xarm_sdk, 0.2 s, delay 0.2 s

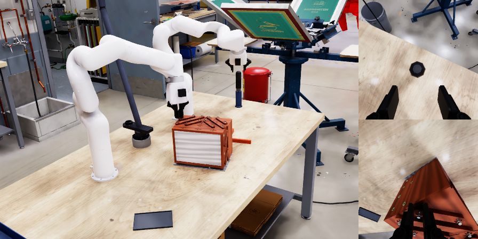R 260 11 229, 14 -17 -98, 35 93 -10, 14. L 219 688 270, -22 45 -87, 90 44 0, 62. Camera 1299 -1315 907, -57 73 -39, 80 59 -7
right.set_servo_cartesian([260.4, 11.0, 229.3, -173.9, 11.1, 160.3])
right.set_gripper_position(138)
left.set_servo_cartesian([219.4, 687.8, 269.8, -179.8, -30.0, 115.8])
left.set_gripper_position(596)

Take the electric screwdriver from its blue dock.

right.set_servo_cartesian([260.4, 11.0, 232.3, -173.9, 11.1, 160.3])
right.set_gripper_position(137)
left.set_servo_cartesian([219.5, 687.7, 269.8, -179.8, -30.0, 115.8])
